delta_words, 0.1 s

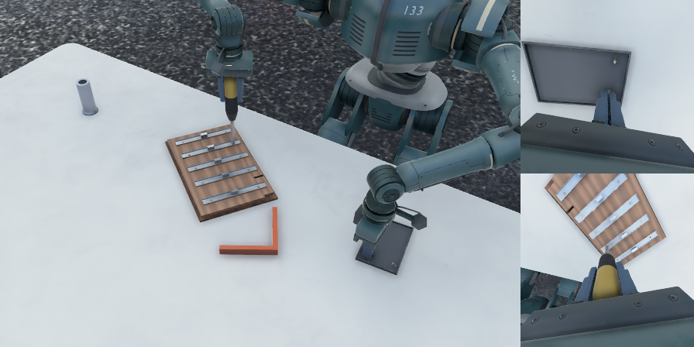R -70 758 1095, 0 100 0, -100 0 4, 33. L 251 917 724, -1 100 0, -57 -1 -82, 2. Base. Camera 1692, 0 68 73, 100 -1 0

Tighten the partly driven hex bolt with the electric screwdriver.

R down 4 tipaway 0 close 32 L down 1 tipaway 0 close 2 B500500500
